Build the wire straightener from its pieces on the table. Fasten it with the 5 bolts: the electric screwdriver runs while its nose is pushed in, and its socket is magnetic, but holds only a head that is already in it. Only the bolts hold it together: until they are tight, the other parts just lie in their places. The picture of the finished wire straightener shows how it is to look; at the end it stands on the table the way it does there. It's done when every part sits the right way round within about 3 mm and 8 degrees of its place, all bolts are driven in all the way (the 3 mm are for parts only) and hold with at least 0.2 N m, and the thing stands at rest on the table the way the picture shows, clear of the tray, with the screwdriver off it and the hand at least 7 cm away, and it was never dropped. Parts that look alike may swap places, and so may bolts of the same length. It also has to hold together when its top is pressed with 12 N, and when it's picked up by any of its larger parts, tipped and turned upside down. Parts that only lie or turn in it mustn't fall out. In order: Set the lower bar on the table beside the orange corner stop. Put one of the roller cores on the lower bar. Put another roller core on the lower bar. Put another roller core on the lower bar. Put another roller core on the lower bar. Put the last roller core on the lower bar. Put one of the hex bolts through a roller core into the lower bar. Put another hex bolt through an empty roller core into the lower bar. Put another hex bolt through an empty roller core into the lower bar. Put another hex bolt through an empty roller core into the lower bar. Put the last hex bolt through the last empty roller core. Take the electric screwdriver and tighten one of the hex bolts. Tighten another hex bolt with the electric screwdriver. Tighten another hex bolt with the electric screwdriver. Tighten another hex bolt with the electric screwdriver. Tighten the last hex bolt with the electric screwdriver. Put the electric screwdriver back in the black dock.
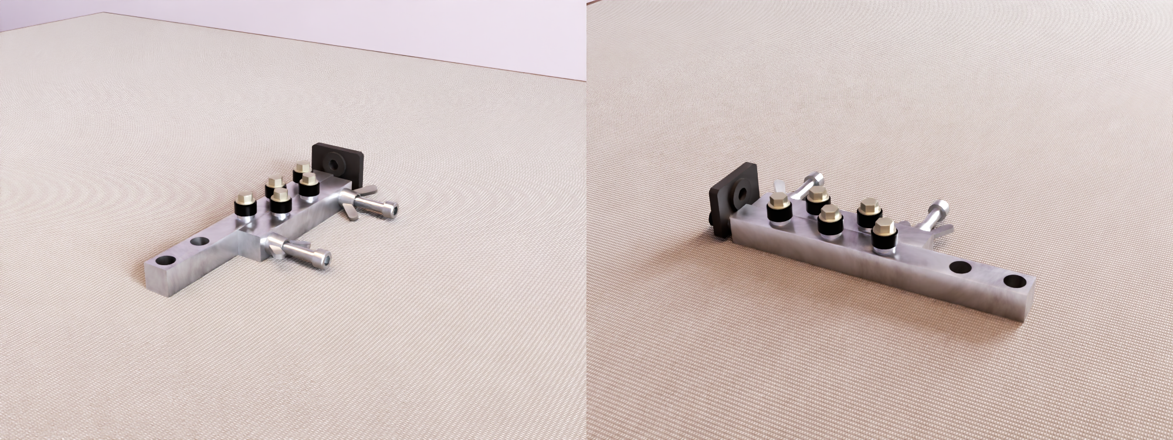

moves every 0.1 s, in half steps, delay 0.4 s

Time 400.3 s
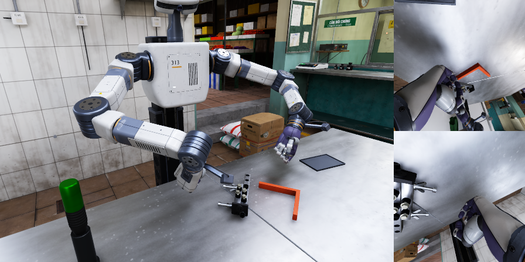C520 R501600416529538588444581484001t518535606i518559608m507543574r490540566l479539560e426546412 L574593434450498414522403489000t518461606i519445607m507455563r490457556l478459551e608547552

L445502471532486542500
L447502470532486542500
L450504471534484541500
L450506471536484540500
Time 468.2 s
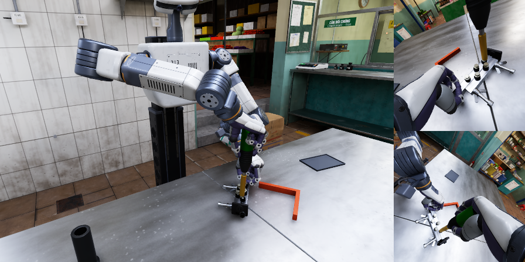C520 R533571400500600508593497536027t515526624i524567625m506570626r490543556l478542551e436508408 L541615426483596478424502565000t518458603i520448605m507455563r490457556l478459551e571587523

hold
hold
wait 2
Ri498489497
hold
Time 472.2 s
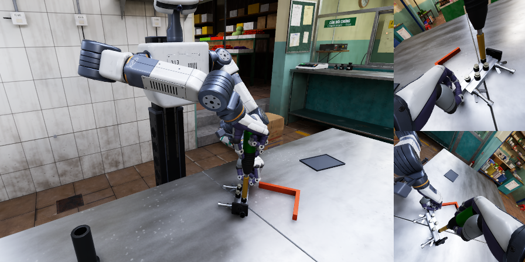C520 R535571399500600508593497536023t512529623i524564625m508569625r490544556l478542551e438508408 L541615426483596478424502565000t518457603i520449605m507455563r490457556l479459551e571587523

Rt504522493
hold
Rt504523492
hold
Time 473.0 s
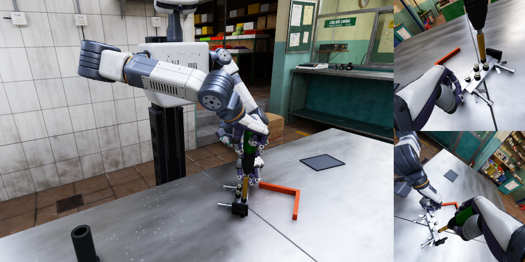C520 R535571399501600508593496536023t514529624i524564625m506569626r490543556l478542551e438508408 L541615426483596478424502565000t518457603i520449605m507455563r490457556l479459551e571587523

hold
Rt504523492m499484493
hold
hold
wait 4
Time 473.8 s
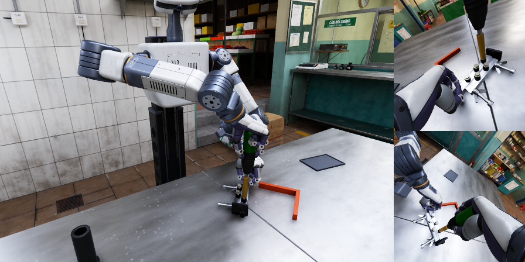C520 R535571399501600508593496536023t514529624i524565625m506569626r490543556l478541551e438508408 L541615426483596478424502565000t518457603i520449605m507455563r490457556l479459551e571587523

hold
hold
hold
hold
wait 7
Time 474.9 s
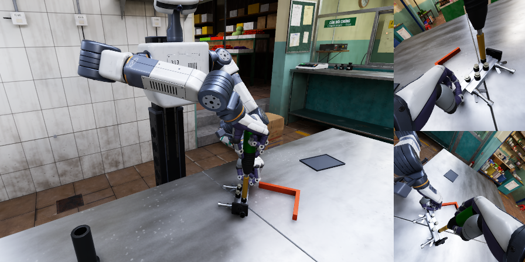C520 R535571399501600508593496536023t514529624i524565625m506569626r490543556l478541551e438508408 L541615426483596478424502565000t518457603i520449605m507455563r490457556l479459551e571587523

hold
Rt504523492
hold
R500504496
hold
R500506496
R501506497
hold
R501506497
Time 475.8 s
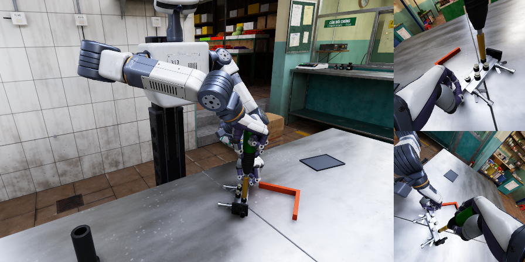C520 R534571399501600508593496536023t515529624i524565625m506569626r490543555l478541551e437508408 L541615426483596478424502565000t518457603i520449605m507455563r490457556l479459551e571587523

hold
Rm500484493
hold
hold
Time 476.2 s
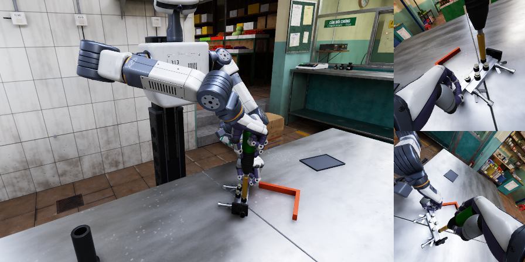C520 R534571399501600508593496536023t515529624i524565625m506569625r490543555l478541551e437508408 L541615426483596478424502565000t518457603i520449605m507455563r490457556l479459551e571587523

hold
hold
Rt503523492
Re496516497
hold
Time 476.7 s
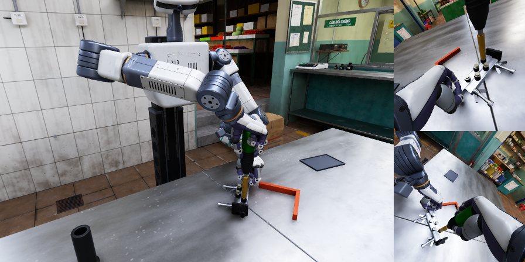C520 R534571399501600508593496536023t515529624i524565625m507569625r490543555l478541551e437508408 L541615426483596478424502565000t518457603i520449605m507455563r490457556l479459551e571587523

hold
hold
L501534502
Ri498490497
hold
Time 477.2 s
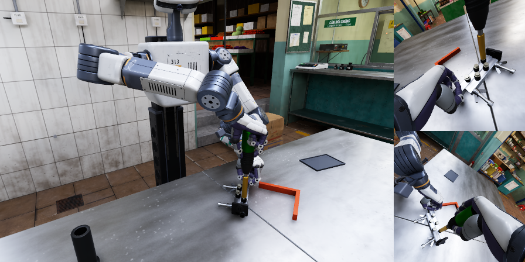C520 R534571399501600508593496536023t515529624i524564625m507569625r490543555l478541551e436510408 L541615426483596478424502565000t518457603i520449605m507455563r490457556l479459551e571586524

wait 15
Rt502523492
hold
hold
hold
Rt503523492
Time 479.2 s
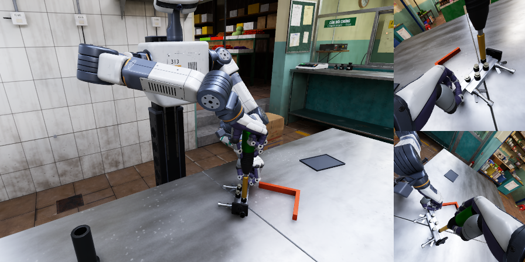C520 R534571399501600508593496536023t515529624i524565625m507569625r490543555l478541551e436510408 L541615426483596478424502565000t518457603i520449605m507455563r490457556l479459551e571587524

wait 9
Rt504528490i498488496m499481492
R502508495t504529489i498487496m499480491
R502510495
R502512495m499481491
Rt504528489i498488496
R502510495m499481492
R502512495
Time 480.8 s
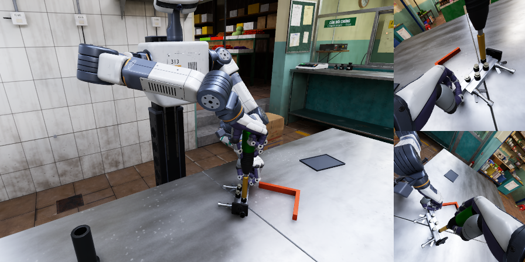C520 R534572399501600508593496536022t515529624i523564625m507569625r490543555l478542551e436510408 L541615426483596478424502565000t518457603i520449605m507455563r490457556l479459551e571587524

Rt504527490
R502512495
Ri499489496
R502512495t501532487i497485495m499481493
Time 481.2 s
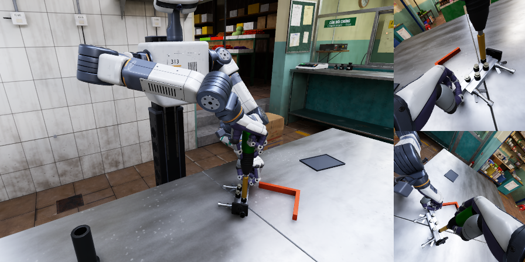C520 R534572399501600508593496536022t514529624i523564625m507569625r490543555l478542551e436511408 L541615426483596478424502565000t518457603i520449605m507455563r490457556l479459551e571587524

Rt501533486i497484495m499480493 L500532504
Ri497486496 L500534504
R499512494t502531487i498486495
Rt501530488i498486495m501481493
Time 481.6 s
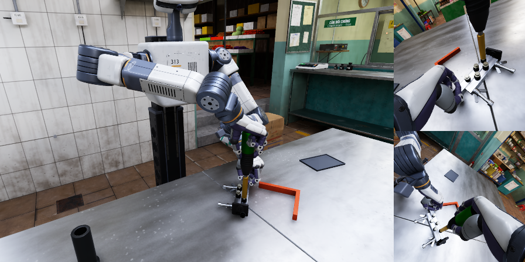C520 R534572399501600508593496536021t518530623i524564624m506569625r490543556l478541551e436511408 L541615425484596478424502565000t518456602i520450604m507455562r490457556l478459551e571587524

Rt501528489i498487496
R502512495t501527489i498488496m500482493
R502512495t502526490i498489497
R502512495m499483494
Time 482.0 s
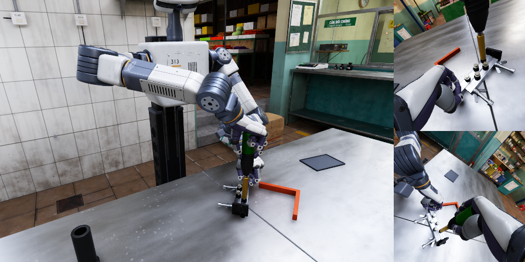C520 R534572400501600508593496536021t518530624i524564625m505569625r490544556l478542551e436511407 L541615425484596478424502565000t518456602i520450604m507455562r490457556l479459551e571587524

Rt502525491i498490497
R502512495t501525491m500483494
Rt499525491i496486496m501482494
hold
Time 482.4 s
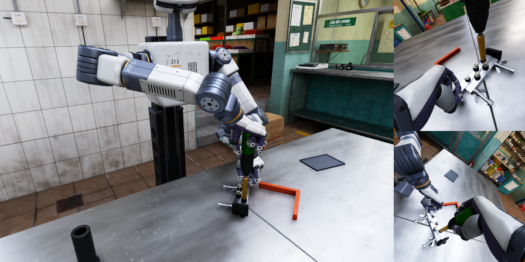C520 R534573400501600508593496536021t517530624i524563625m506569626r490544556l478542551e436511407 L541615425484596478424502565000t518456602i520450604m507455562r490457556l479459551e571587524

Ri497489496m500482494
Ri497487496
Rt495521492
R504510486t491515494i496490497
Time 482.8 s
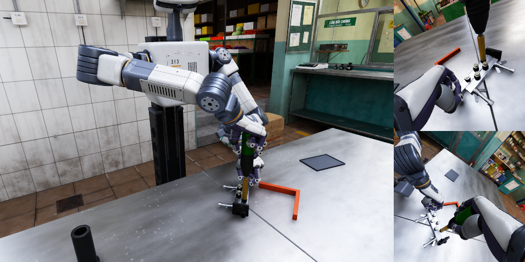C520 R534573400500600508593497536019t520532623i524563625m506569626r490543556l478541551e436511407 L541615425484596478424502565000t518456602i520449604m507455562r490457556l478459551e571587524

Rt492512496i498494498m500484495 L500536504t501498502
Rt490508497m500485495
Rt491506498i498497499m500486496r500499500
Rt490504499i499498499m500488496
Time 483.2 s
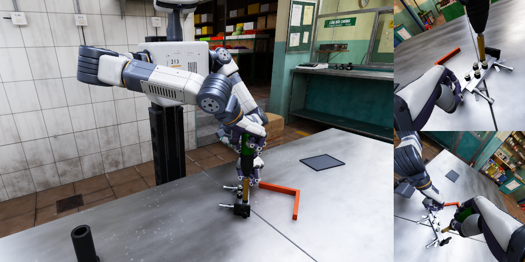C520 R534573401500599511593496536008t528542620i525560624m506569626r490543555l478542551e437511407 L541615425484596478424502565000t517455602i520449604m507455562r490457556l478459551e571587524

Rt490500500i499500500m500490497e492522498
R505506488t489499501m500491497
R505500488t489498501i499501500
R506496490
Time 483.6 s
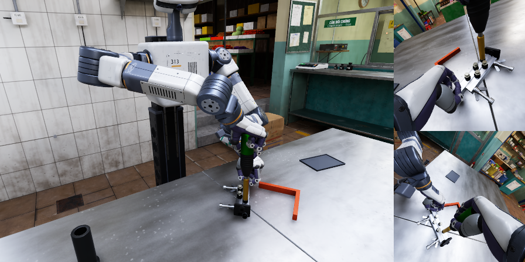C520 R534573401500599511593496537007t527541621i524558624m506568626r489543556l478542551e437512407 L541615425484596478424502565000t517455602i520449604m507455562r490457556l478459551e571587524

Rm499492498
R505500488
hold
Rt489501500m500492497
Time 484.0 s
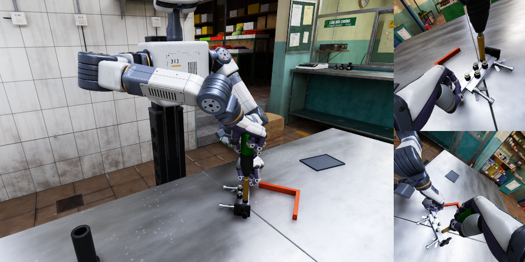C520 R534573400500599510593496536009t527539622i523559624m507567626r489543556l478542551e436514407 L541615425484596478424502565000t517455601i520449604m507455562r490457556l478459551e571586524

hold
hold
hold
hold
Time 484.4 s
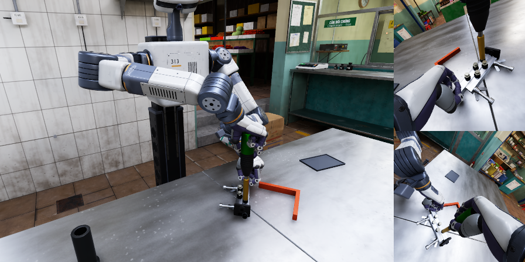C520 R534572400500599510593496536011t527538622i523561624m506567626r489543556l478542551e436514407 L541615425484596478424502565000t517455601i520449604m507455562r490457556l478459551e571586524

hold
hold
hold
hold
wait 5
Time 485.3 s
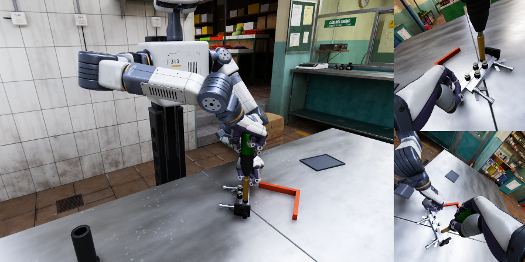C520 R534572400500599510593496536011t527538622i523561624m507567626r489543556l478542551e436514407 L541615425484596478424502565000t517455601i520449604m507455562r490457556l478459551e571586524

hold
R504502491
R503504494
R504508495t493500500
R503508494t493495501i500503500m499497498r501499502l500499501
Rt491486502i501511501m499505499r501497504l500499503
R502506492t490480502i501515501m499510499r500498508l501498507
Rt490481502i500512501m500510500r500499508
Rt489487500m500506500r500500506
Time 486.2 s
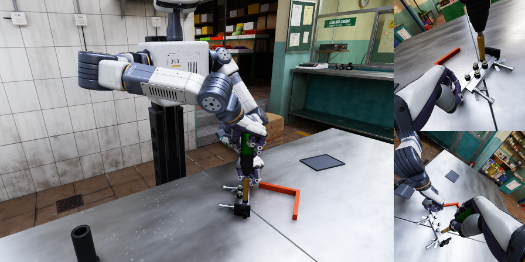C520 R534573401500599510593496536011t527538622i523561624m507567626r489543556l478541551e436514407 L541615425484596478424502565000t518455601i520449604m507455562r490457556l478459551e571586524

Rt495495500r500500503l500500502
Rt499500500i500501500r500500502
Rt501502500l500500501
R507502492496500500500
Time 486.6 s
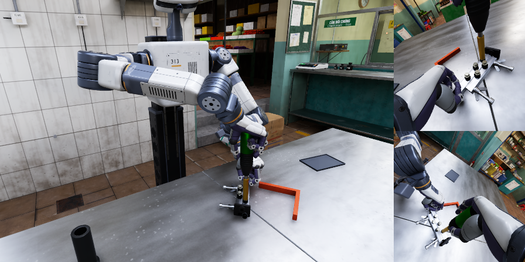C520 R534573400500600509593497536044t518517624i524576625m506577625r490540565l479539558e436514407 L541615425484596478424502565000t517456601i520449604m507455562r490457556l478459551e571586524

R509500488492500502500
R508500489492500502500r500500499
R506500490494502501500
hold
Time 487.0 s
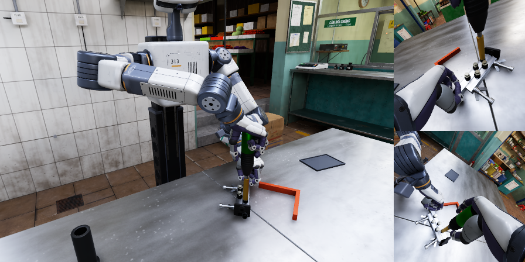C520 R534573400501600508593497536047t515516624i523577626m506577625r490540567l479539559e436514407 L541615425484596478424502565000t517455601i520449604m507455562r490457556l478459551e571586524

Rt500501500i500499500
R503506496t501505500i500497500m500498500r500500499
R504508495t501510499i500495499m500495499r500500497l500500498
R503508496t501518497i499491499m500491498
